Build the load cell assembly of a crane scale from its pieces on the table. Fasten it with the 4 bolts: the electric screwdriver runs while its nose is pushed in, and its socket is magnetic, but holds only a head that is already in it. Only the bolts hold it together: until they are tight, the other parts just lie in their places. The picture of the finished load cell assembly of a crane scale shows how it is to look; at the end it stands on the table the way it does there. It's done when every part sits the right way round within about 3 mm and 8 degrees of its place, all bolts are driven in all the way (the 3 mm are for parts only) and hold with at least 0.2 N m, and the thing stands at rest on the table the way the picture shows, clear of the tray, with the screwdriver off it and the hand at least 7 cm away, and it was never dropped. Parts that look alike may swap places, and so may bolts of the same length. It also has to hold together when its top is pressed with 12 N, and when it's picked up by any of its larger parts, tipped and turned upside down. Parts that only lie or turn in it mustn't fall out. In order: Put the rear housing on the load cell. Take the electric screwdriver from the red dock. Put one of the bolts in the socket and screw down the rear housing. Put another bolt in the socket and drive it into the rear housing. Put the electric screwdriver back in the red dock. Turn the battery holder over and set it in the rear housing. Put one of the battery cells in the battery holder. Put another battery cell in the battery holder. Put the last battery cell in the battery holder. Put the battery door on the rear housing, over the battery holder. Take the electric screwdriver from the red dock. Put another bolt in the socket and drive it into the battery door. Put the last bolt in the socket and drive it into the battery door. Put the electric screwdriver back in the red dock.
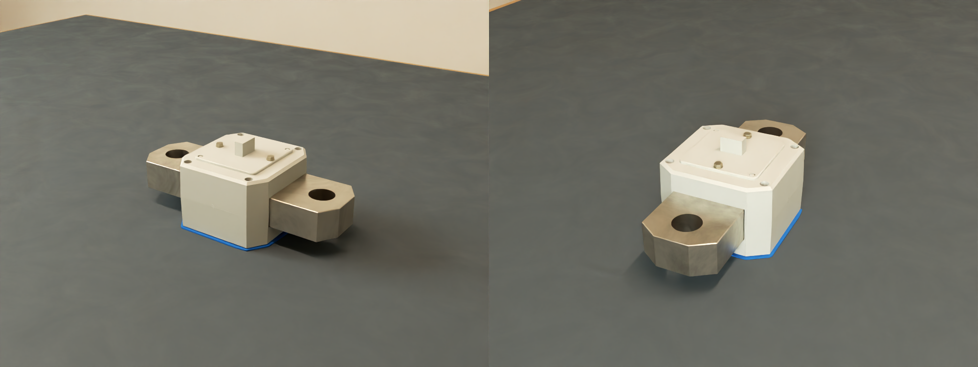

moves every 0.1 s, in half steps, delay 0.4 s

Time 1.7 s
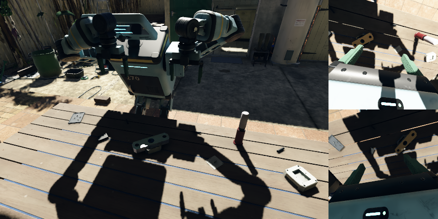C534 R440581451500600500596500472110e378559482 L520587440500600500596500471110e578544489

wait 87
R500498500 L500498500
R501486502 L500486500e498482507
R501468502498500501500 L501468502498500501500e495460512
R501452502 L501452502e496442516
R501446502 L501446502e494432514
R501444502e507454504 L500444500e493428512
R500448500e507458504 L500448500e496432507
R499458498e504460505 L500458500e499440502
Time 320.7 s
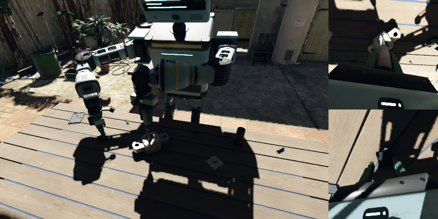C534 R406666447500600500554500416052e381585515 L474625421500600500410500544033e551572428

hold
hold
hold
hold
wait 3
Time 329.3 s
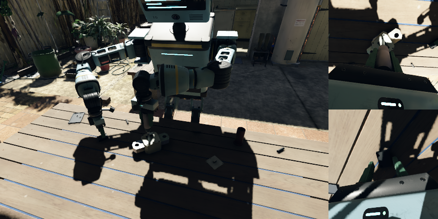C534 R406666447500600500554500416052e381585515 L475631421500600500410500544033e551575428

L500504500
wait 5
L500508500
hold
L500508500
L500508500
L500510500
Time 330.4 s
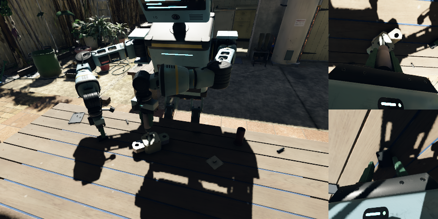C534 R406666447500600500554500416052e381585515 L475631421500600500410500544033e551575428

hold
L499510498
hold
L500510500
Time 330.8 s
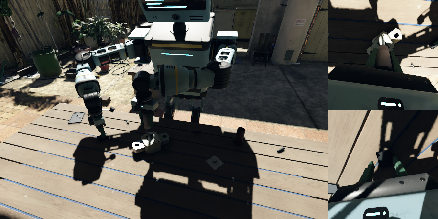C534 R406666447500600500554500416052e381585515 L475632421500600500410500544033e551575428

L500510500
hold
L500510500
hold
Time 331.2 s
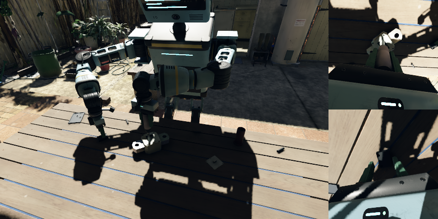C534 R406666447500600500554500416052e381585515 L475632421500600501410500544033e551576428

L500510500
hold
L500512500
hold
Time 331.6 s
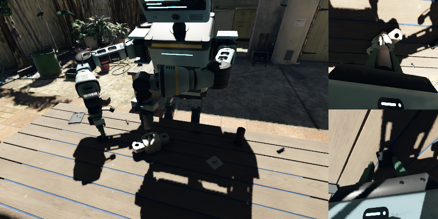C534 R406666447500600500554500416052e381585515 L475632421500600500410500544033e551576428

hold
hold
hold
hold
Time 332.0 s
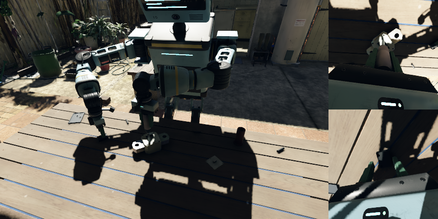C534 R406666447500600500554500416052e381585515 L475633421500600500410500544033e551576428

hold
L500512500
hold
hold
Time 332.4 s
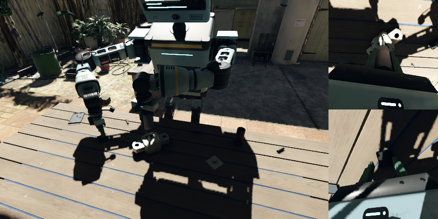C534 R406666447500600500554500416052e381585515 L474633421500600500410500544033e551576428

hold
hold
hold
hold
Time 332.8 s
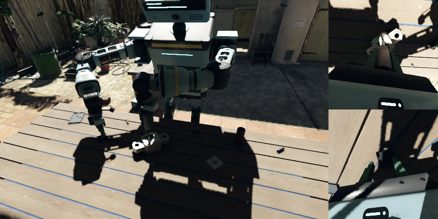C534 R406666447500600500554500416052e381585515 L474633421500600500410500544033e551576428

L500512500
hold
hold
hold
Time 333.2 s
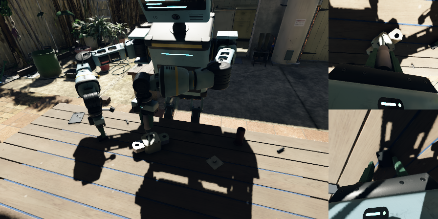C534 R406666447500600500554500416052e381585515 L475633421500600500410500544033e551576428

hold
hold
hold
L499512498
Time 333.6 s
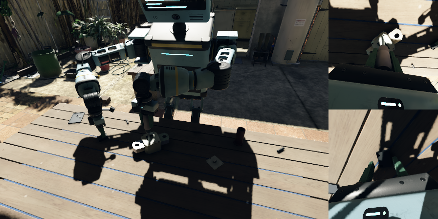C534 R406666447500600500554500416052e381585515 L475633421500600500410500544033e551576428

hold
hold
hold
hold
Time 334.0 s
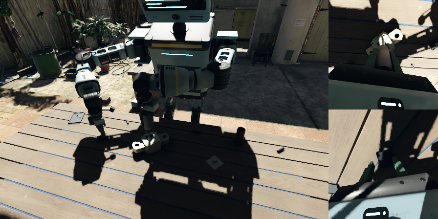C534 R406666447500600500554500416052e381585515 L475633421500600500410500544033e551576428

hold
hold
hold
Le504528501
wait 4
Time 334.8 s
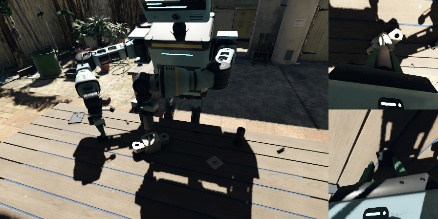C534 R406666447500600500554500416052e381585515 L474633421500600500410500544033e551578428

hold
hold
hold
hold
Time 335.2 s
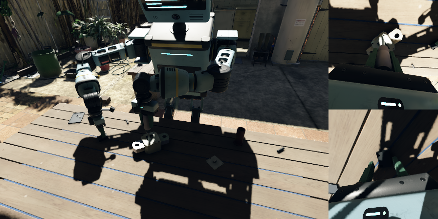C534 R406666447500600500554500416052e381585515 L475633421500600501410500544033e551579428

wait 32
L500510500
L500504500
L499494498
L501474498
L502450499
L515426502
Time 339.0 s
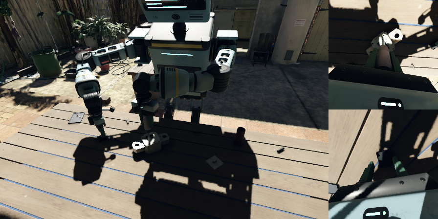C534 R406666447500600500554500416052e381585515 L475633421500600500410500544033e551579428

L533426505
L560448507
L588478508
L602496508
